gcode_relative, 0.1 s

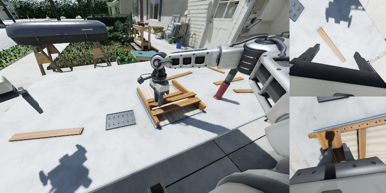R 452 -224 73, -12 -1 -99, 99 3 -12, 32. L 420 279 182, 0 0 -100, -50 87 0, 110. Base. Head -20 40. Camera 120 -29 426, 72 -26 -64, -34 -94 0

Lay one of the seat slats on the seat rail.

T1 G91 G1 X0.0 Y0.0 Z-1.6 A0.0 B0.0 C0.0 S22.4
